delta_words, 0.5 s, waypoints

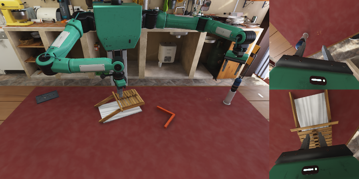R -90 566 715, 0 100 0, -40 0 92, 32. L 605 439 791, -1 100 0, -76 0 65, 60. Base. Camera 700, 0 60 80, 100 -1 0

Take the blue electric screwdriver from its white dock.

R up 1 tipaway 0 L right 80 down 12 near 13 ccw 5 tipright 1 B500500500
